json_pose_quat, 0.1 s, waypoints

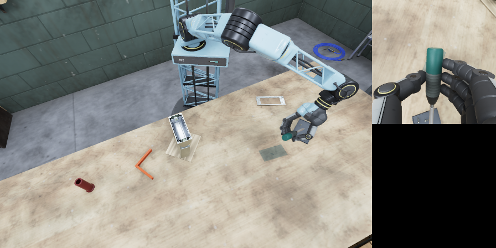R 566 579 164, 35 -39 -85, -71 -71 3, 25, tips 0 -26 175, 30 23 178, 0 23 178, -30 23 178. Base. Camera 1110 251 970, -53 -20 -82, -21 97 -10
{"arm": {"position": [0.566, 0.579, 0.164], "rotation": [0.119, 0.891, -0.365, 0.244], "gripper": 0.025, "thumb": [0.000, -0.026, 0.175], "index": [0.030, 0.023, 0.178], "middle": [0.000, 0.023, 0.178], "ring": [-0.030, 0.023, 0.178]}, "base": [0.000, 0.000, 0.000]}

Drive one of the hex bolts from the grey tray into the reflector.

{"arm": {"position": [0.600, 0.518, 0.226], "rotation": [0.144, 0.876, -0.374, 0.269], "gripper": 0.011, "thumb": [0.000, -0.004, 0.167], "index": [0.030, 0.010, 0.174], "middle": [0.000, 0.012, 0.174], "ring": [-0.030, 0.010, 0.173]}, "base": [0.000, 0.000, 0.001]}
